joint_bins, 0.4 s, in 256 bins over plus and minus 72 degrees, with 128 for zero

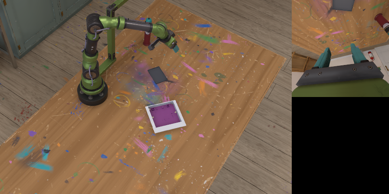R joints -40 2 3 105 7 57 -59, 273 347 275, 12 50 -86, -97 23 0, 64. Camera 841 -889 1657, -29 51 -81, 83 56 6

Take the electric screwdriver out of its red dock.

135 141 130 109 137 162 64 174
